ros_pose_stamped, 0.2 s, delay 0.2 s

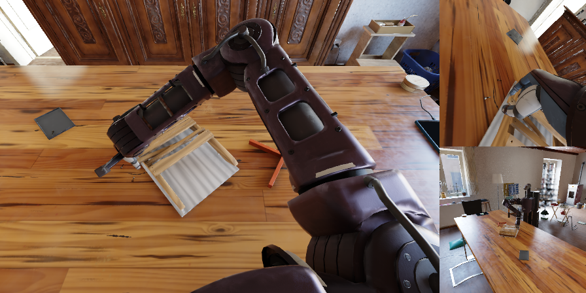R 485 74 79, -4 -1 -100, 93 36 -4, 14, tips 12 21 105, 13 59 105, 6 36 62, -8 34 55, -18 33 50. Base. Head -24 53. Camera 119 -31 542, 55 -24 -80, -41 -91 0
pose: {position: {x: 0.4853, y: 0.0740, z: 0.0787}, orientation: {x: -0.566, y: -0.824, z: 0.014, w: 0.014}}
gripper: {position: 0.0141}
thumb: {thumb_x: 0.0124, thumb_y: 0.0206, thumb_z: 0.1046}
index: {index_x: 0.0126, index_y: 0.0585, index_z: 0.1051}
middle: {middle_x: 0.0056, middle_y: 0.0362, middle_z: 0.0622}
ring: {ring_x: -0.0080, ring_y: 0.0338, ring_z: 0.0551}
little: {little_x: -0.0179, little_y: 0.0328, little_z: 0.0499}
base: {forward: 0.0000, left: 0.0000, turn_left: 0.000}
head: {pan: -0.419, tilt: 0.926}

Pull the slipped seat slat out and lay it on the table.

pose: {position: {x: 0.4868, y: 0.0699, z: 0.0778}, orientation: {x: -0.562, y: -0.827, z: 0.018, w: 0.014}}
gripper: {position: 0.0139}
thumb: {thumb_x: 0.0122, thumb_y: 0.0208, thumb_z: 0.1046}
index: {index_x: 0.0127, index_y: 0.0589, index_z: 0.1050}
middle: {middle_x: 0.0055, middle_y: 0.0361, middle_z: 0.0619}
ring: {ring_x: -0.0081, ring_y: 0.0335, ring_z: 0.0552}
little: {little_x: -0.0178, little_y: 0.0328, little_z: 0.0498}
